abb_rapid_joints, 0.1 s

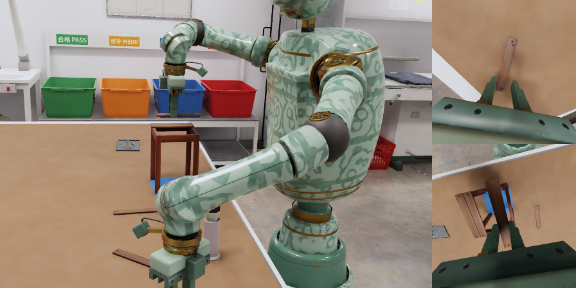R joints 113 34 -99 111 -115 108 -141, 438 -135 265, 1 -8 -100, -5 100 -8, 22. L joints 74 62 -85 59 -115 83 -78, 497 553 58, 0 0 -100, -77 -64 0, 32. Torso joints 311. Base. Camera 603 1286 588, -20 -94 -28, -98 20 5
T_ROB_R: MoveAbsJ [112.5,33.8,-99.3,111.4,-115.2,107.7,-141.2], vmax, fine, tool0;
T_ROB_R: g_MoveTo 21.7;
T_ROB_L: MoveAbsJ [74.2,62.3,-85.0,58.6,-115.0,83.4,-78.0], vmax, fine, tool0;
T_ROB_L: g_MoveTo 31.7;
Set_torso [311.4];
Set_base [0.0,0.0,0.0];

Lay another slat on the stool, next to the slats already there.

T_ROB_R: MoveAbsJ [117.0,36.4,-102.3,113.1,-115.3,111.6,-145.0], vmax, fine, tool0;
T_ROB_R: g_MoveTo 16.2;
Set_base [0.0,0.1,0.0];
